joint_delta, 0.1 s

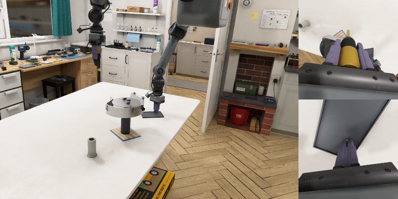R joints 47 37 -123 65 -23 -10 -130, 318 -342 16, 0 0 -100, 96 -29 0, 2. L joints 95 4 -113 70 -71 13 -9, 548 27 417, 0 0 -100, 25 -97 0, 36. Torso joints 688. Base. Camera -238 1133 652, 36 -87 -33, -91 -40 6

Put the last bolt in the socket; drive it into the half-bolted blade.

R518519501539491488502498 L501500501500500501500491 B500500500
